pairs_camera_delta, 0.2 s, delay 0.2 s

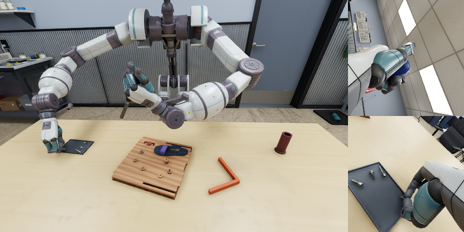R -581 173 795, 3 85 52, 26 50 -83, 0, tips 24 49 133, 27 68 135, 9 54 93. L -162 -170 529, -49 -87 6, 51 -23 83, 0, tips 86 -117 98, 31 -42 89, 7 -41 73. Base. Camera 550, -3 -85 -52

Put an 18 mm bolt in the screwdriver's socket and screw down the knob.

R: position x=+7 y=-2 z=+3 grip=+1 thumb thumb_x=+1 thumb_y=+4 thumb_z=-2 index index_x=+1 index_y=-5 index_z=-2 middle middle_x=+0 middle_y=+0 middle_z=-4 | L: position x=+0 y=-1 z=+0 rotation rx=-0.2 ry=+0.0 rz=-0.1 thumb thumb_x=-2 thumb_y=-1 thumb_z=+0 index index_x=+0 index_y=-1 index_z=-6 middle middle_x=+0 middle_y=-4 middle_z=-3 | base forward=+0 left=+0 turn_left=+0.0
